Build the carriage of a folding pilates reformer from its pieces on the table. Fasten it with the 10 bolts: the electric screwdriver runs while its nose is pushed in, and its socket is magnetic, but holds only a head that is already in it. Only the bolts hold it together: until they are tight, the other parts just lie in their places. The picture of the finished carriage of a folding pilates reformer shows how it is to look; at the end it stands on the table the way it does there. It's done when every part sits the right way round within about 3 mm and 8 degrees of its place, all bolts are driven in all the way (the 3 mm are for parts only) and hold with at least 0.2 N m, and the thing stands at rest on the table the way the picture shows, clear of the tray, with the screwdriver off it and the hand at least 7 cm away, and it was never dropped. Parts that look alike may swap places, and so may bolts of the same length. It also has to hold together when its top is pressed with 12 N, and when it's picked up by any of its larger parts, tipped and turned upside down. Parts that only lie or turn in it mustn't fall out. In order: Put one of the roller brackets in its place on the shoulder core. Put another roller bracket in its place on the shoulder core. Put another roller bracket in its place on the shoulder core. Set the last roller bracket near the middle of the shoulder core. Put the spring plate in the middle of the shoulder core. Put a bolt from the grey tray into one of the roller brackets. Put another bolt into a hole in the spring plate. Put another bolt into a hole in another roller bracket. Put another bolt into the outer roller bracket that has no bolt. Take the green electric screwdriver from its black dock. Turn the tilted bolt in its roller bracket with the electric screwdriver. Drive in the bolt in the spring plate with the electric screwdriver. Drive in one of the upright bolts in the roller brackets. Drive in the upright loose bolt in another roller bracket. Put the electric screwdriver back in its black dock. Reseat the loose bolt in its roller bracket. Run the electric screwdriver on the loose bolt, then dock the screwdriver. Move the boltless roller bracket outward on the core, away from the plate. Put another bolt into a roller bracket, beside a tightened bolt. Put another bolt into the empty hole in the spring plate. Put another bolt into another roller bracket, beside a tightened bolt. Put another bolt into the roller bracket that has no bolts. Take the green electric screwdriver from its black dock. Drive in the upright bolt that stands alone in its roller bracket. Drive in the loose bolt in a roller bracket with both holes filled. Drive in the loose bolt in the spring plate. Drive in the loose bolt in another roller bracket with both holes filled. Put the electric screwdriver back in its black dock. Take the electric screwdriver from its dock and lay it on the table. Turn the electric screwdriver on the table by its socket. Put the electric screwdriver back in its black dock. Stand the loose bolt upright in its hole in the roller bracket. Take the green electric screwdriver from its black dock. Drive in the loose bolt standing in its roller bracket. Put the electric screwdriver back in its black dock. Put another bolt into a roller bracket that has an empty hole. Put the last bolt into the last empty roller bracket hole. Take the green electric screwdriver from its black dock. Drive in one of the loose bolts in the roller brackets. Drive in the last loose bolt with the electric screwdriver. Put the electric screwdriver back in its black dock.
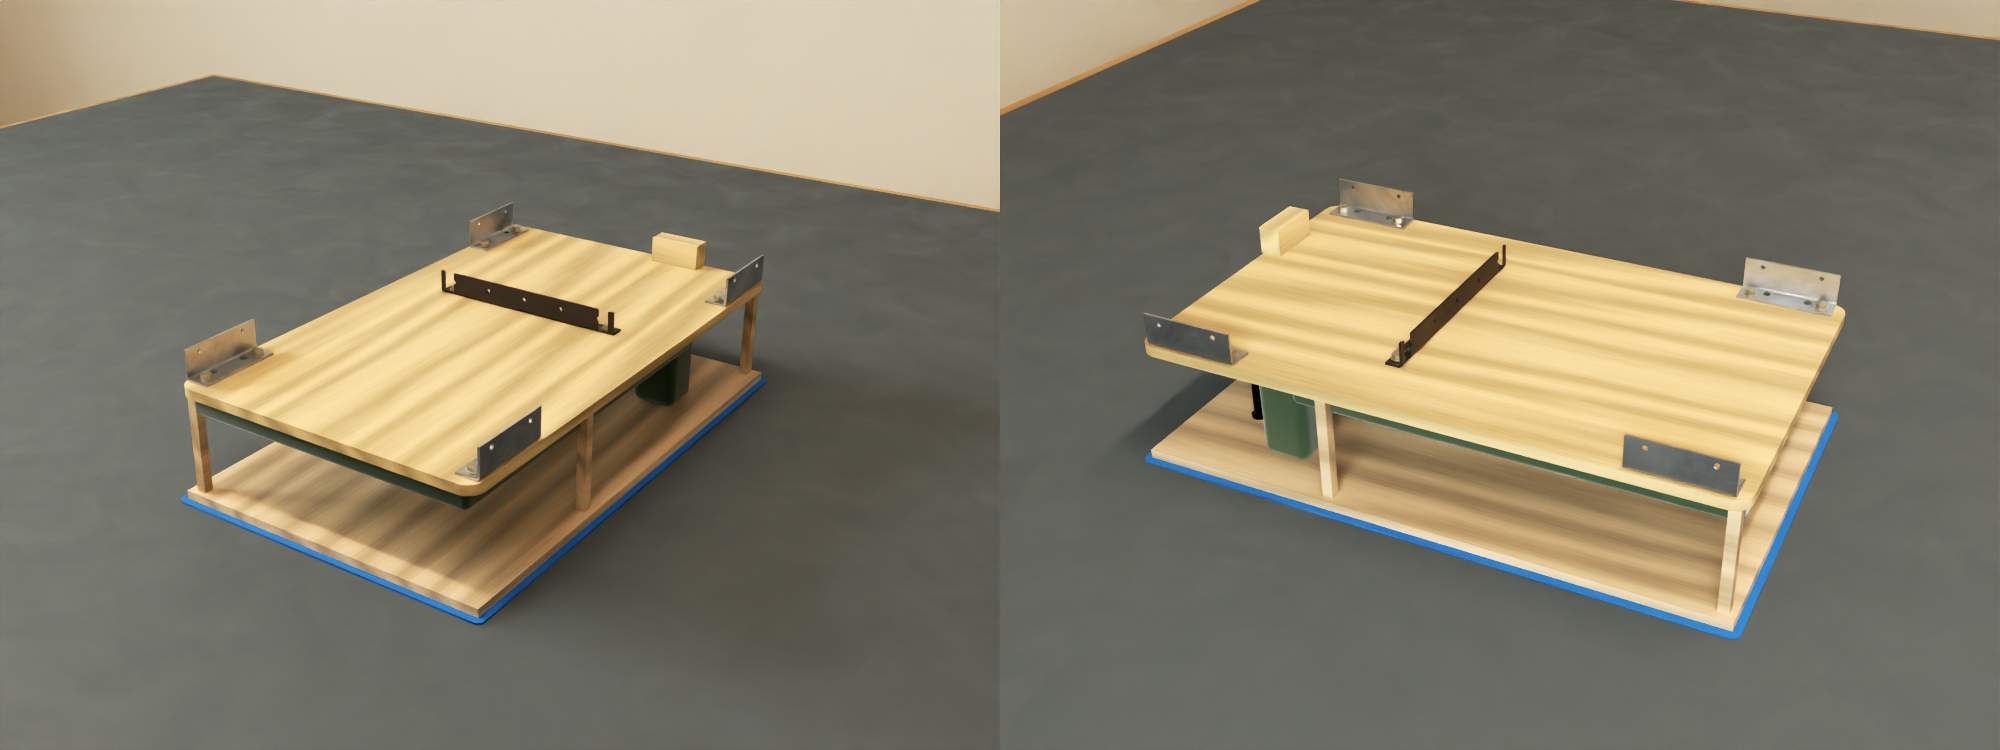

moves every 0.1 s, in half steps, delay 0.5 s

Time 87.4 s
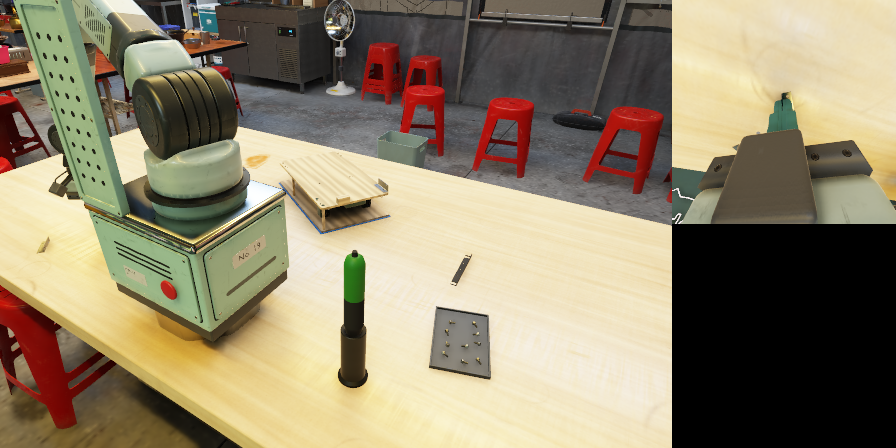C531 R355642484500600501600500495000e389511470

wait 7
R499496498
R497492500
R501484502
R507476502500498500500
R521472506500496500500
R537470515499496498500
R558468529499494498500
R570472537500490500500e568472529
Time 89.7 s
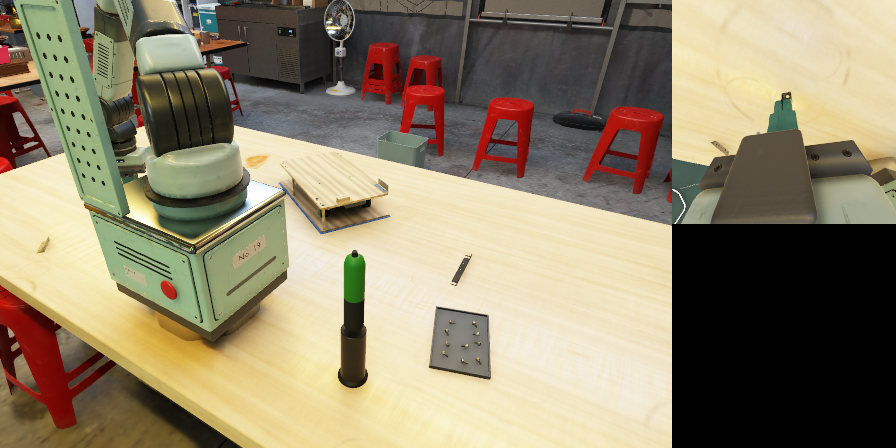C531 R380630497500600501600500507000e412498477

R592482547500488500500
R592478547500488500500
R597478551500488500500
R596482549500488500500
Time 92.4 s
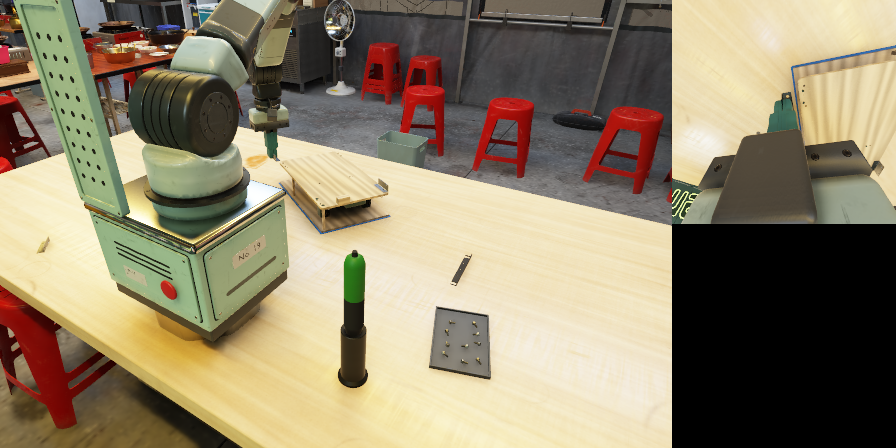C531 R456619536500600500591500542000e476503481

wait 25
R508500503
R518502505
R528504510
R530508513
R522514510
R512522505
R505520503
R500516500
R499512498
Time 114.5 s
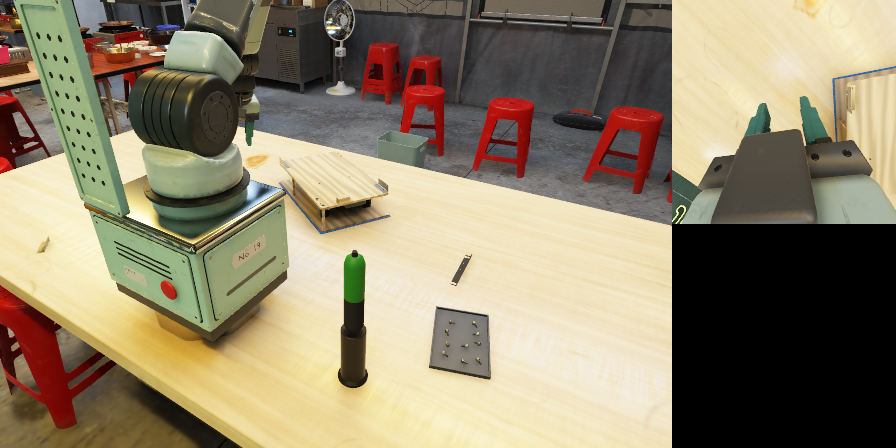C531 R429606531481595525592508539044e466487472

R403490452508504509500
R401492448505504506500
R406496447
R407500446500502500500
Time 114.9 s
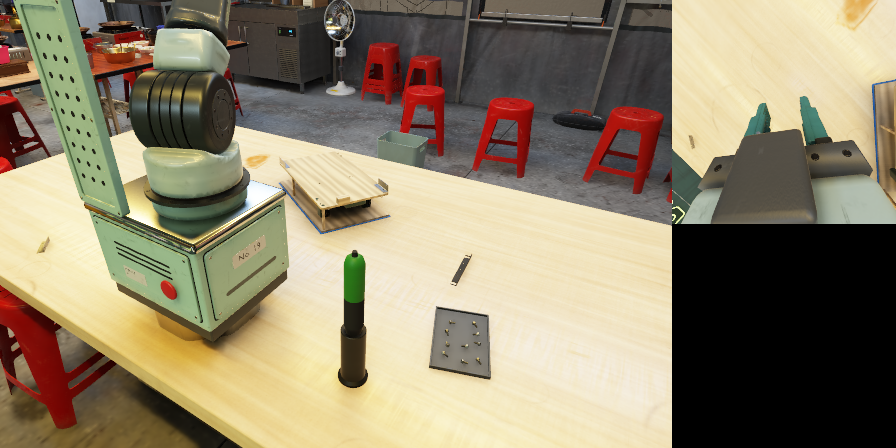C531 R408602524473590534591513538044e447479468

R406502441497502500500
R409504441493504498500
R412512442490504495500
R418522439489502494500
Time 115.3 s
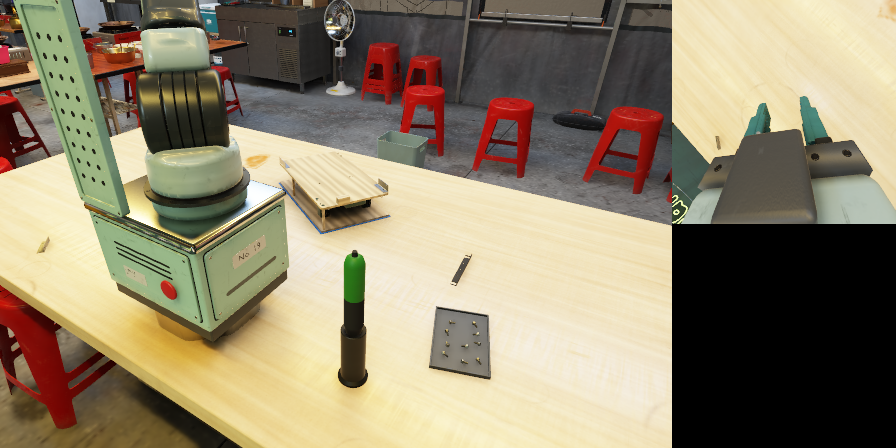C531 R388600514470587539592516537044e425476460

R425528438488502492500
R433536439485502489500
R435548437484502488500
R438558435481502487500
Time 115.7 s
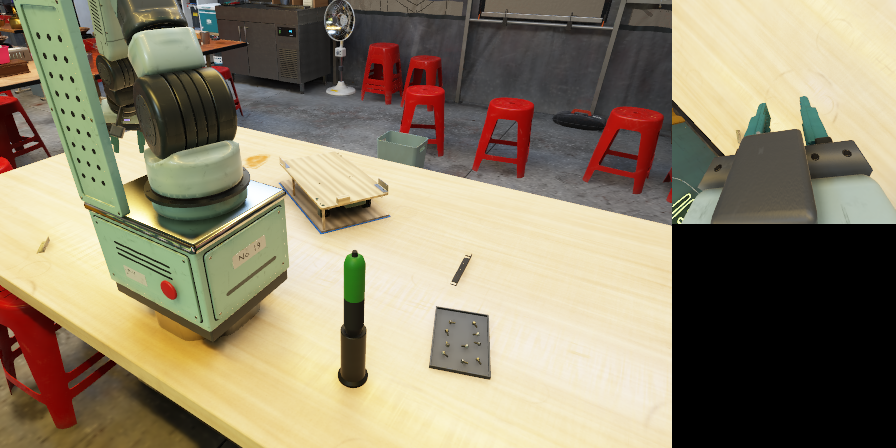C531 R369601502472589536593516534044e408476450

R438562435480504486500
R436562433478504484500
R436562433478502484500
R442562437478502484500
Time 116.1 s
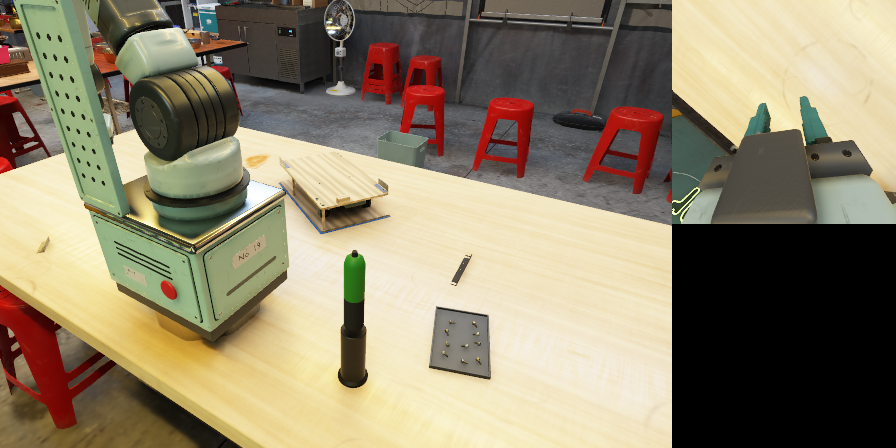C531 R355609489479594527594512531044e393482444

R451560444480502486500e457564508
R462556456485502489500
R472548471491502492500
R480538480493502495500
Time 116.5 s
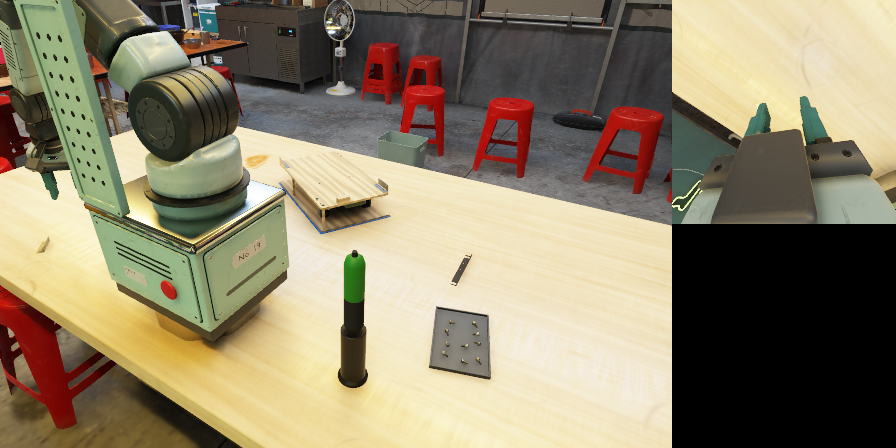C531 R342621475490599513596506527044e380493442

R489524491
R497514497
R500506500
hold
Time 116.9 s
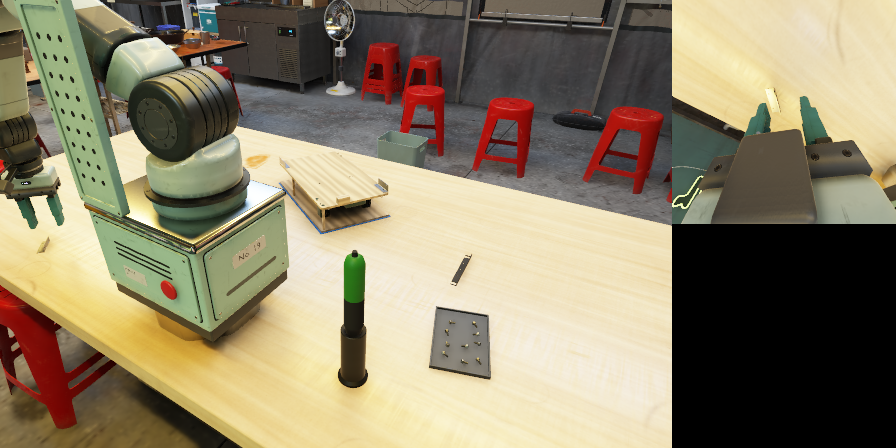C531 R333633465499600502597500525044e372505442

hold
hold
hold
hold
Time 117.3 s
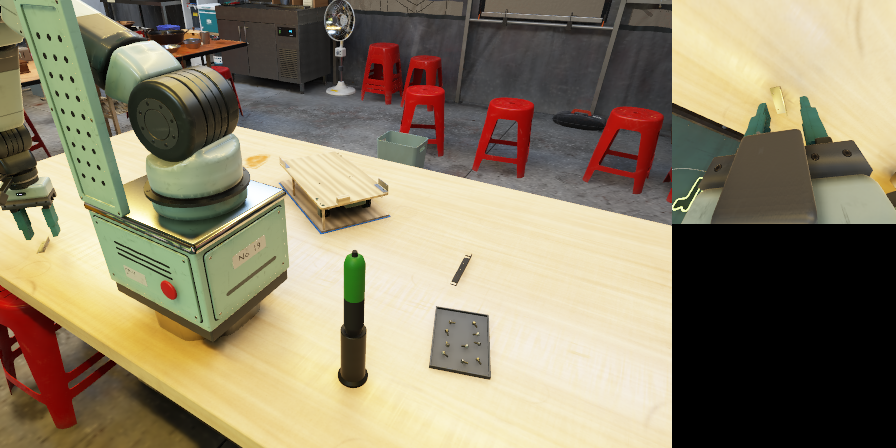C531 R332637464500600500597500525044e370509443

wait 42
R500500500500500500474
R496502498500498500500
R492504499
R486508499
R482510500500498500500
R483510499
R490510498500498500500
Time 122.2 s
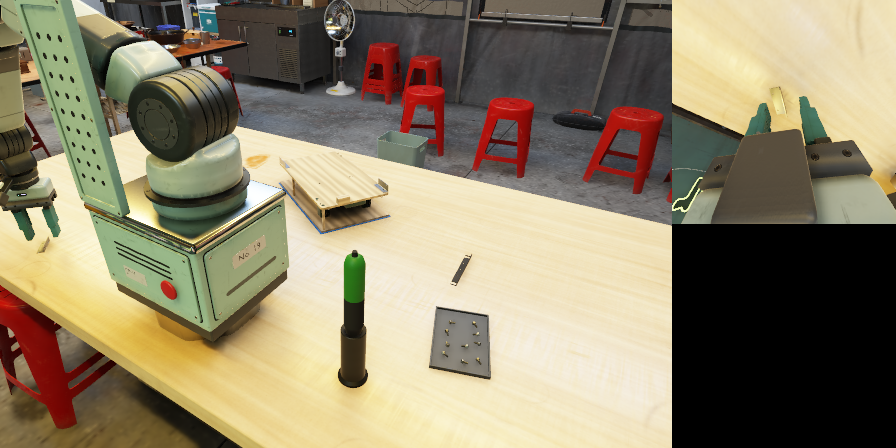C531 R332637464500600501597500525028e370509443

R496508498
R501508502
R504508502
R508508503
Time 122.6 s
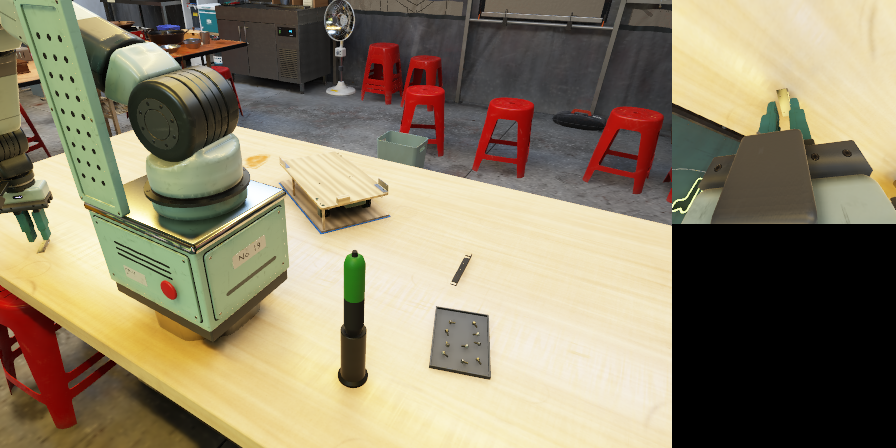C531 R329639464500600500596500526018e368512442

R510510502
R510512502
R506512500
R506510500
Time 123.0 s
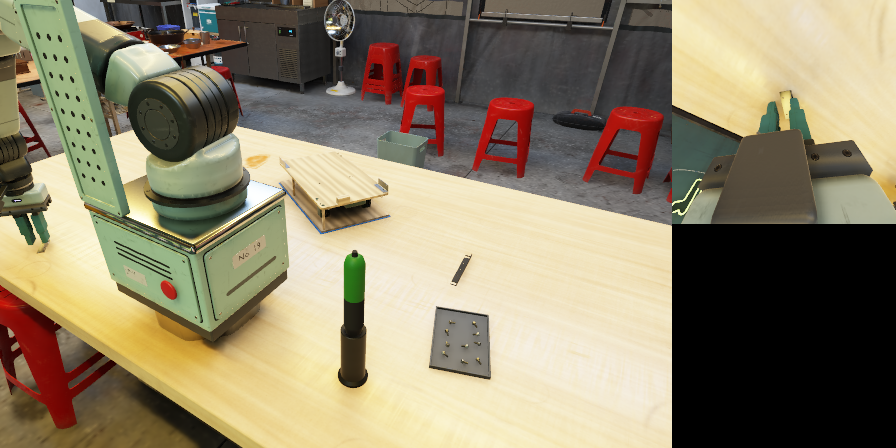C531 R328640464500600500596500527018e368513443

R504502502
R503496500
hold
hold
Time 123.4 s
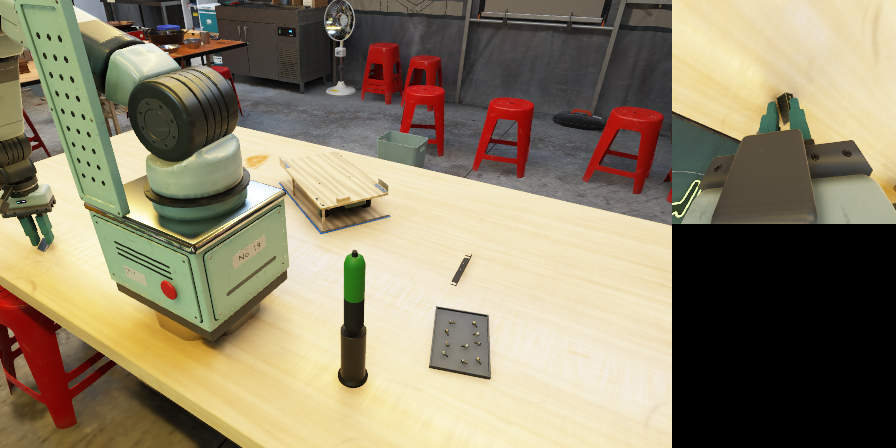C531 R330642464500600501596500527018e368514443

hold
R500500500500500500482
hold
hold
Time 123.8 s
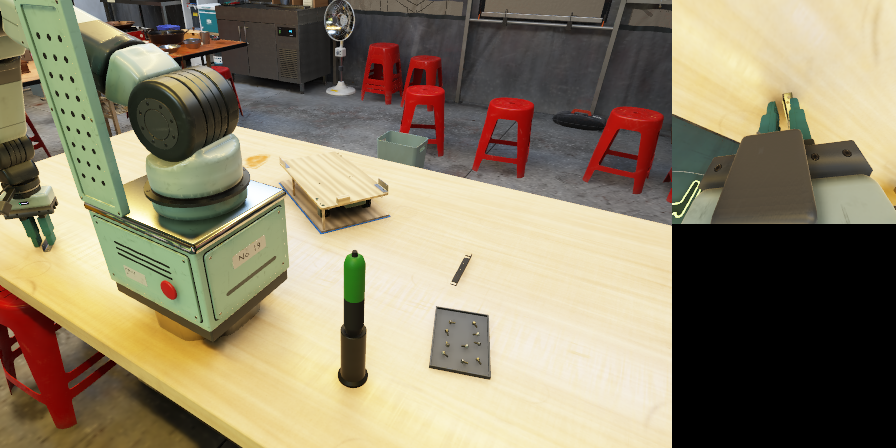C531 R331642464500600500596500527018e368513444

hold
hold
hold
hold
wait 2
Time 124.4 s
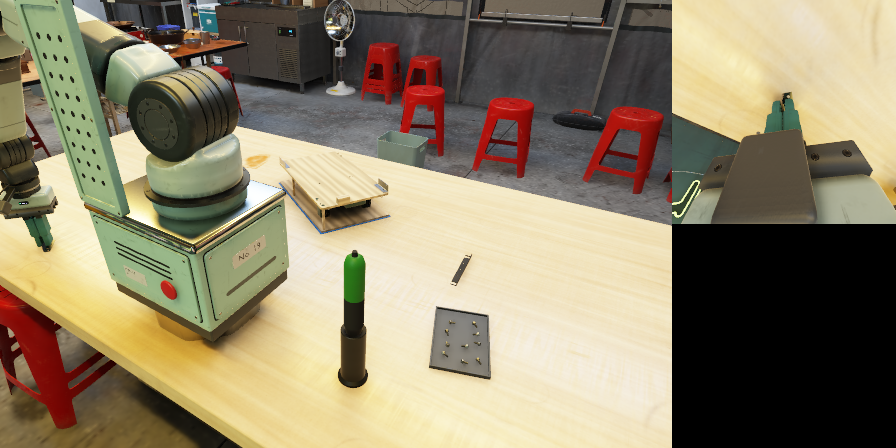C531 R331642464500600500596500527000e368513444

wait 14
R500498500
R500494500
R503486500
R506478500
R514468507
R527462513500498500500
R545458521
R563460530
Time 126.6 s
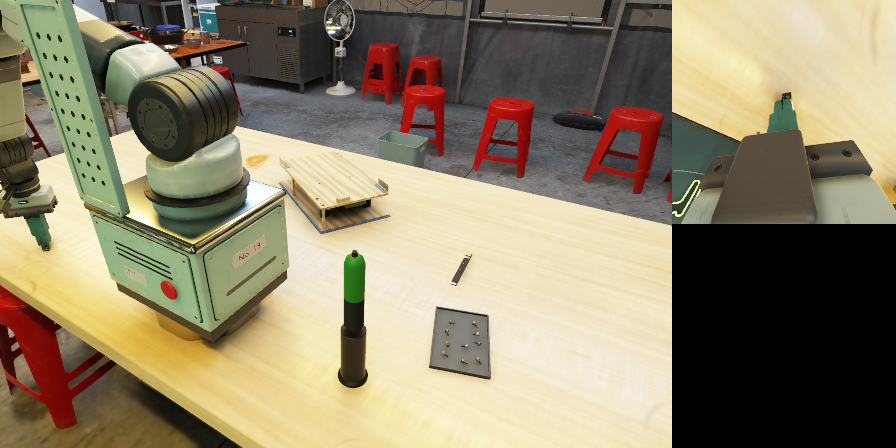C531 R331641464500600500596500527000e369512443

R577462536499498498500
R587466536499496498500
R594466538
R594466538500498500500
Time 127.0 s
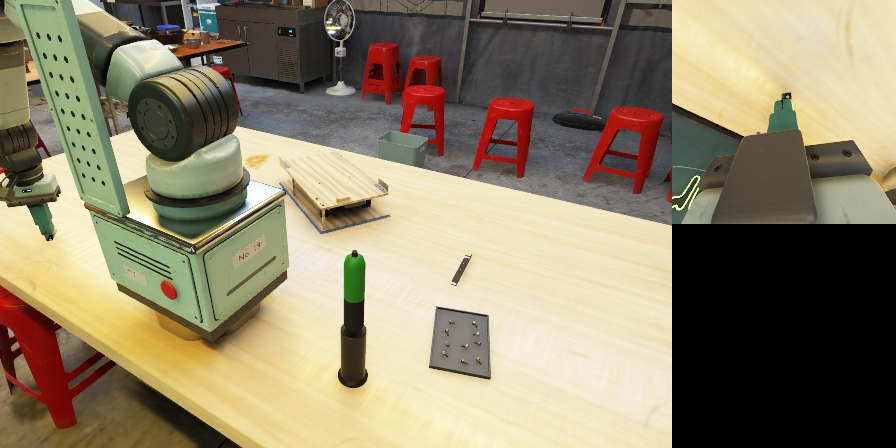C531 R337633467500600501596500528000e373505445

R591466535500498500500
R591466535500496500500
R591468535
R596472533499496498500
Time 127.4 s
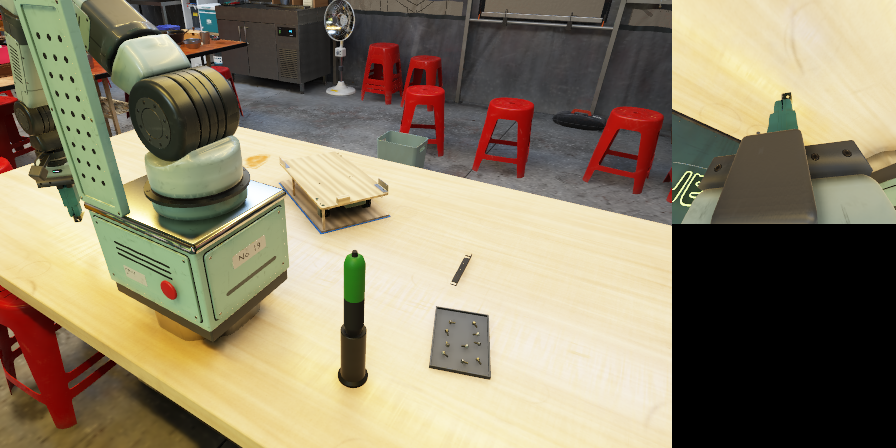C531 R354626475500600500596500529000e385495451

R597476529
R597480526500498500500
R599484522502498499500
R601490513502496499500
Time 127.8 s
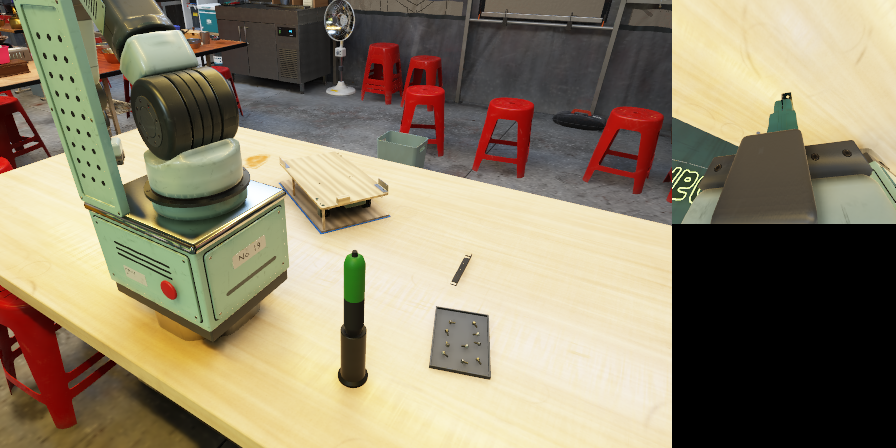C531 R373619482499600500595500531000e399486457

R606494506
R606496503500498500500
R607498504499496498500
R606498506
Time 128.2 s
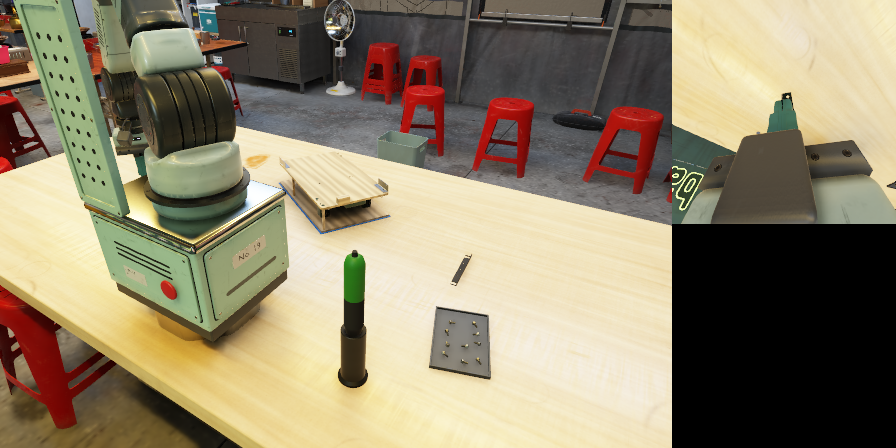C531 R393614488500600500594500533000e413481461

R607500507500498500500
R606502503500498500500
R608504499500496500500
R604504494
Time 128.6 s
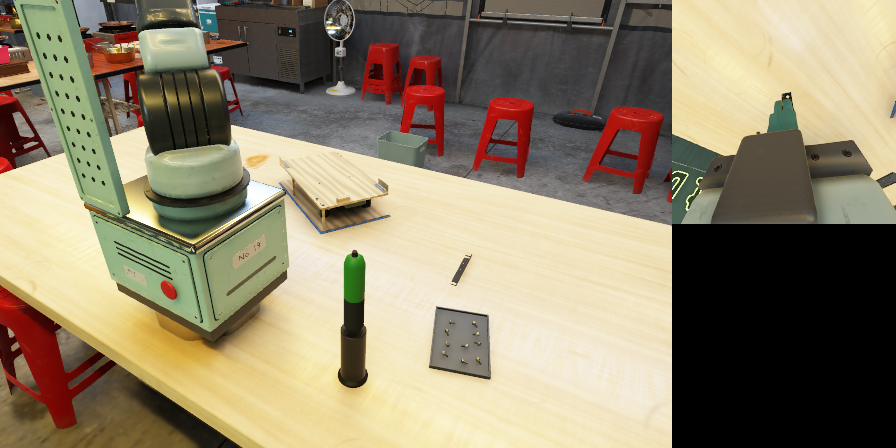C531 R416613489500600500593500536000e428478464

R603502490500498497500
R603500484500496497500
R602500480
R602502477500498500500
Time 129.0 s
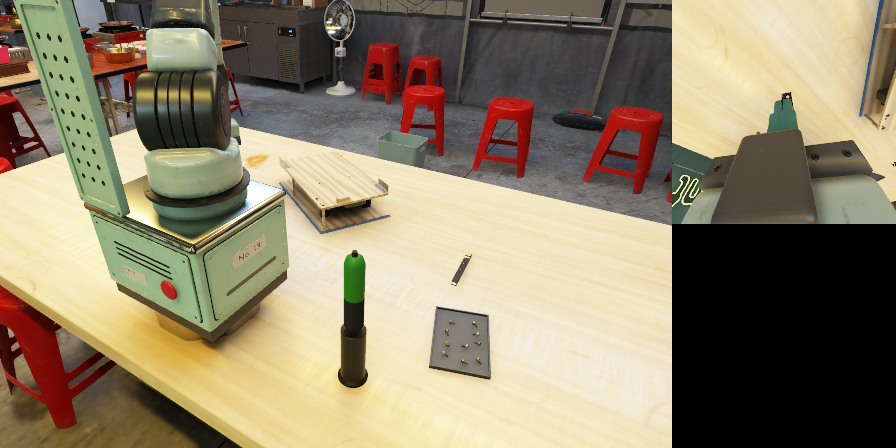C531 R438614490499600500593501538000e445477465

R598506478500498500500
R591510479
R574512481500498500500
R553514485
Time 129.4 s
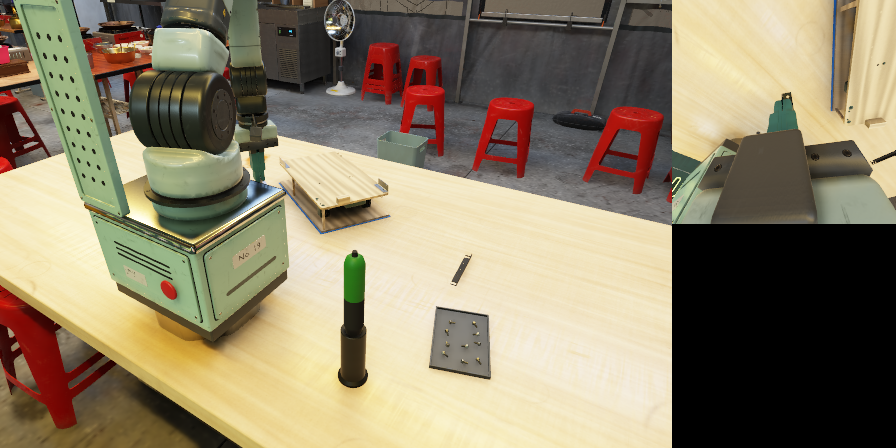C531 R460614487500600500592500540000e460477463

R533514489
R513512494
R505510496
hold
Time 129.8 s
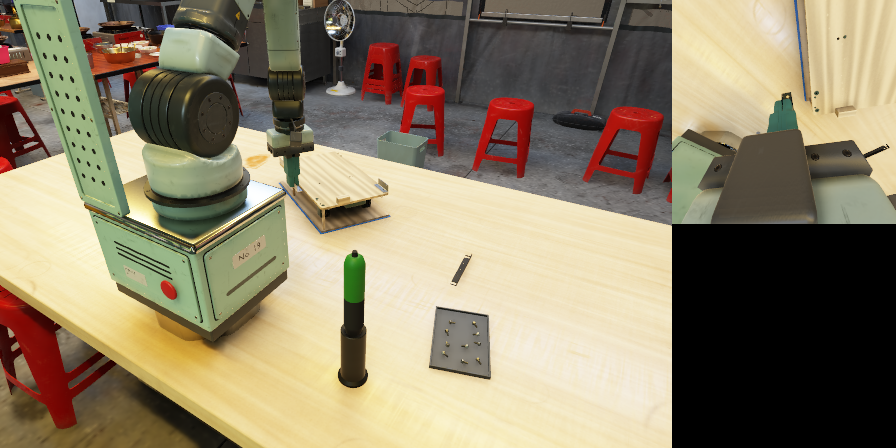C531 R478616483499600500591500541000e475479459

hold
hold
hold
hold
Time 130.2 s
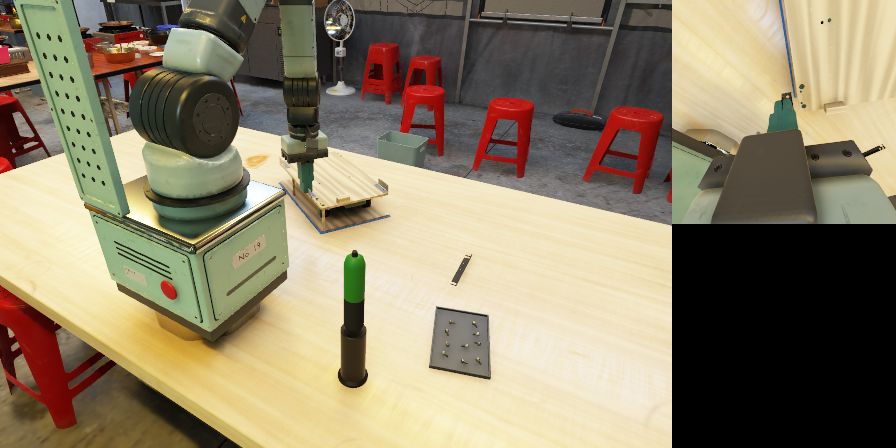C531 R482618481500600500591500541000e478481460

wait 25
R504500502
R514502507
R520506511
R526510512
R521514508
R511518504
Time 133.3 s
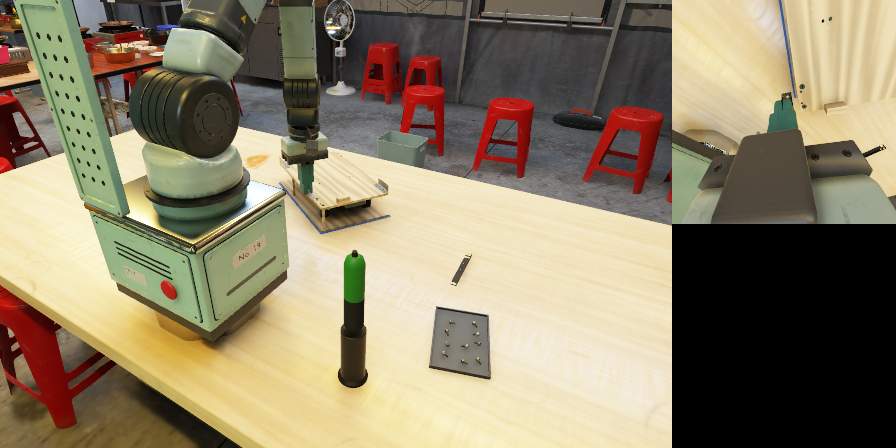C531 R482619481500600500591500541000e478481460

R503520500
R500518500
R499514498
R500510500
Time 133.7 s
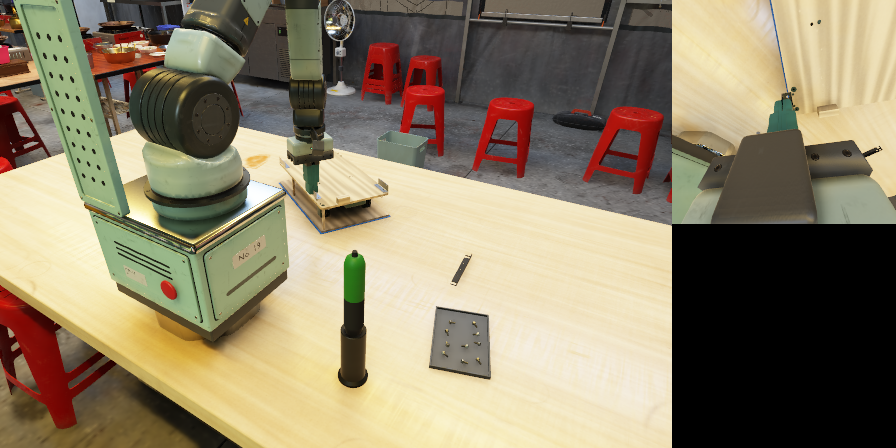C531 R487620483500600500591500541000e482483460

R500508500
R499508498
hold
R499510498
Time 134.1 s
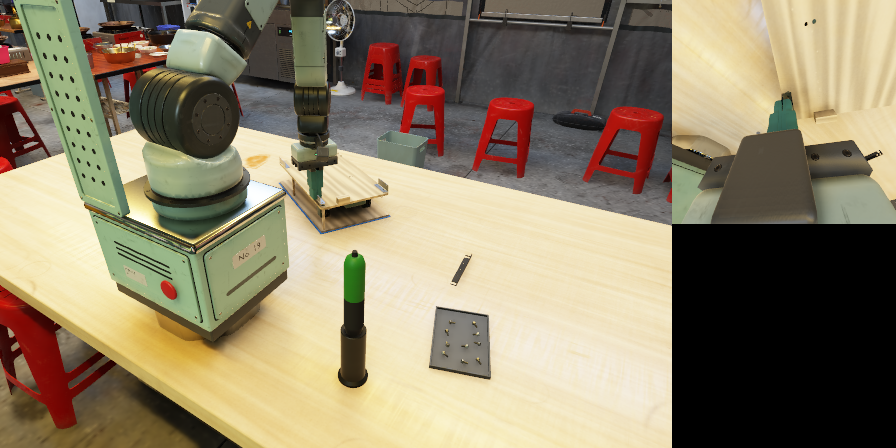C531 R488624483500600500591500541000e483486463

R502510499
hold
R501510502500500500500
hold
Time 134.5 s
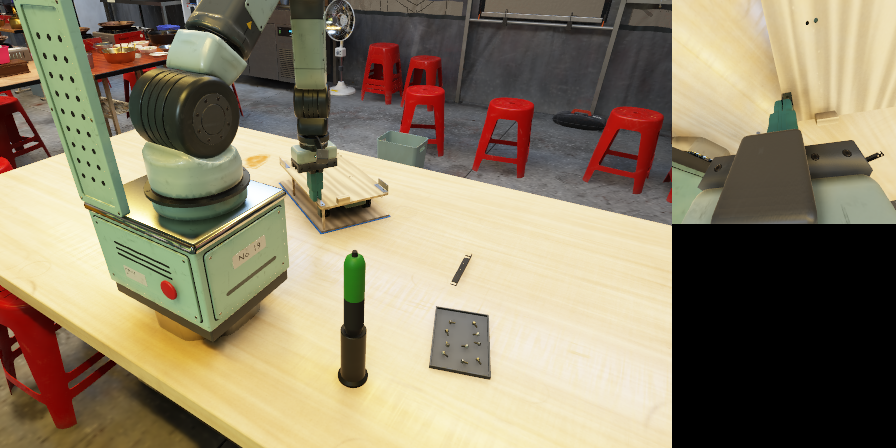C531 R487624483500600500591500541000e482486464

R500510503
hold
R498510501
hold
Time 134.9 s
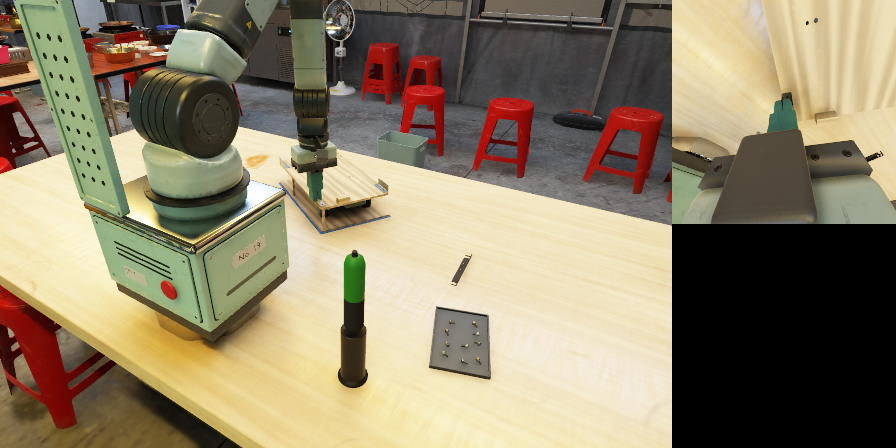C531 R487624483500600500591500541000e482486464

R499510498
hold
hold
hold
hold
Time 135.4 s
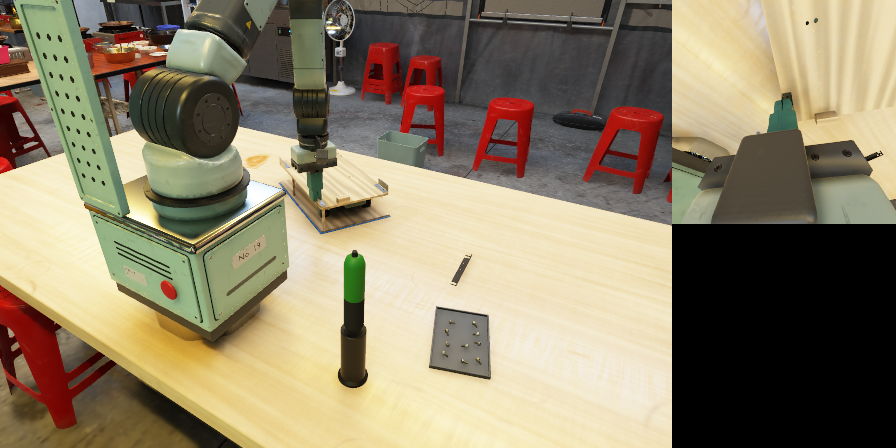C531 R487624483501600500591499541000e482486464

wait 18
R496506498498500501514
R496504498498500501507
R496502498498500501512
hold
hold
hold
R502500499500500500508
